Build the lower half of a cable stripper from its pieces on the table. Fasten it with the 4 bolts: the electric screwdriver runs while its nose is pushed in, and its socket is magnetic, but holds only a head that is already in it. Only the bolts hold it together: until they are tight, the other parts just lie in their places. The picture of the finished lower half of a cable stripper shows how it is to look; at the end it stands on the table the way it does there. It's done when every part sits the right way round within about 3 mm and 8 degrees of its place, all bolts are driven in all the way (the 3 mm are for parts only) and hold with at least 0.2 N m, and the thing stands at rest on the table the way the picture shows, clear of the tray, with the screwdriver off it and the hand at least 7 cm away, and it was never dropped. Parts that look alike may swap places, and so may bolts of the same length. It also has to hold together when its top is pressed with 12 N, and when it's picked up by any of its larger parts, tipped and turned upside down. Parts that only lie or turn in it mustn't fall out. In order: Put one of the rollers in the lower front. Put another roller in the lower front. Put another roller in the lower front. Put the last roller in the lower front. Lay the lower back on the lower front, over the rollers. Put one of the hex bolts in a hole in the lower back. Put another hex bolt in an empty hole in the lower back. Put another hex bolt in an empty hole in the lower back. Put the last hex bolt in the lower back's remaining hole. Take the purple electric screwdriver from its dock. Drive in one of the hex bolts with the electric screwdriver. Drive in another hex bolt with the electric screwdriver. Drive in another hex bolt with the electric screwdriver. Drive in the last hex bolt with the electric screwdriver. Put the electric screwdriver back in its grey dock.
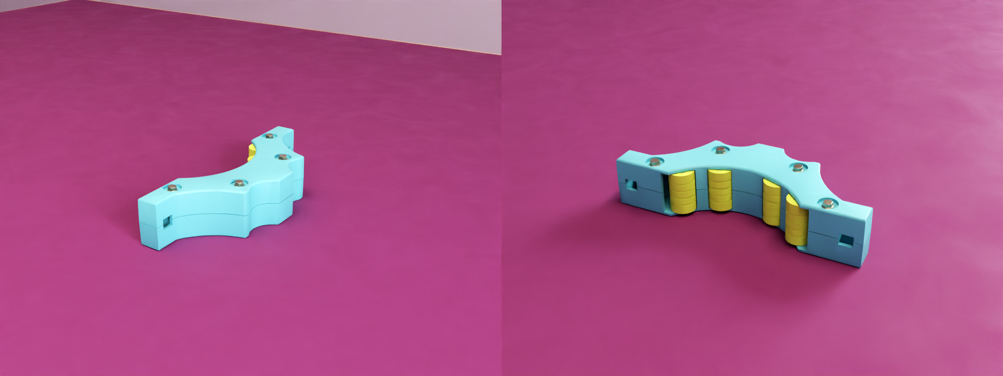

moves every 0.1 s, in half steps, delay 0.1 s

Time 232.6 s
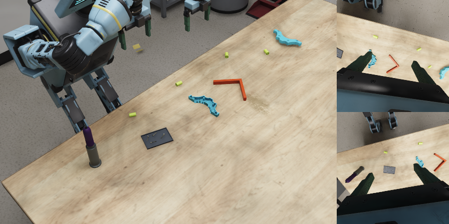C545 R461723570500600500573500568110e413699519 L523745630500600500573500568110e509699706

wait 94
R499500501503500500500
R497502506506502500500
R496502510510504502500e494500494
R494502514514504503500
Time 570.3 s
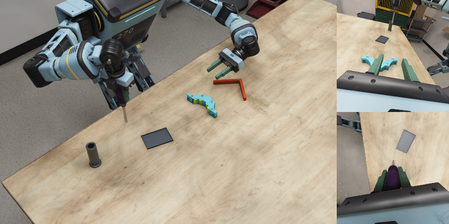C545 R446753522504600507585500447029e376727537 L537781591419527448446500584051e563772693

R427484440e460492514 L508476523
R428484439 L504486513
R430484443
R435492449
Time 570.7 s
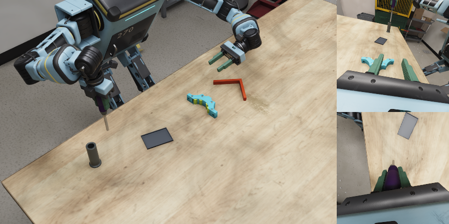C545 R428749507504600508585500447029e366726540 L539776595419527448446500584051e565769698

R444498451
R455514460
R469532471
R483548483
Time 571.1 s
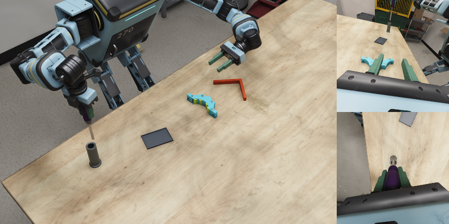C545 R419751499505600507585500447029e363727541 L539776595419527448446500584051e565769698

R494556491
R500558497
R501556499
R499550499
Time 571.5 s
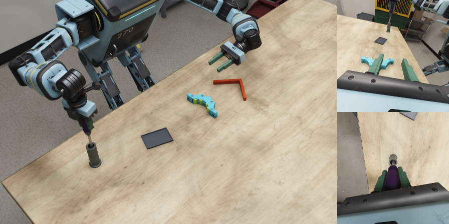C545 R417763497504600507585500447029e360730543 L539776595419527448446500584051e565769698

R496544499
R496538499
R499536499
R500534500
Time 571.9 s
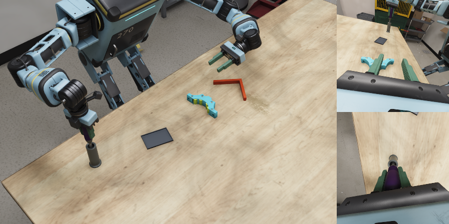C545 R417773497504600507585500447029e358733544 L539776595419527448446500584051e565769698

R501532501
R501524501
R500516500
R500512500
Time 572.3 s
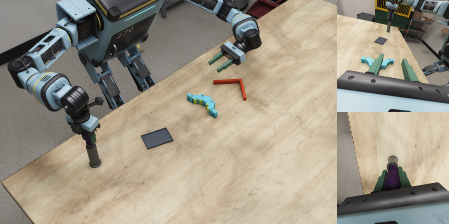C545 R417779497504600507585500447029e358734544 L539776595419527448446500584051e565769698

R501508499
hold
R501502496
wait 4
R501504496497500500525
